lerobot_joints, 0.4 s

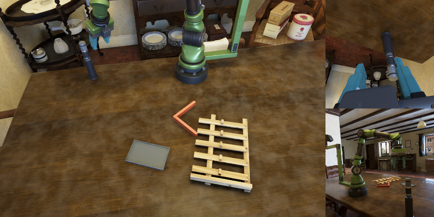R joints 31 10 -48 101 -37 74 -129, 31 -408 1012, -34 -24 -91, 60 -80 -1, 52. Camera 884 -242 1508, -66 6 -74, 14 99 -4
{"j1.pos": 30.8, "j2.pos": 10.4, "j3.pos": -48.1, "j4.pos": 100.9, "j5.pos": -37.4, "j6.pos": 74.2, "j7.pos": -129.2, "grip.pos": 55}

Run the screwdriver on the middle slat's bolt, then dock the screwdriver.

{"j1.pos": 45.7, "j2.pos": 24.0, "j3.pos": -50.5, "j4.pos": 89.1, "j5.pos": -24.9, "j6.pos": 69.4, "j7.pos": -140.4, "grip.pos": 55}
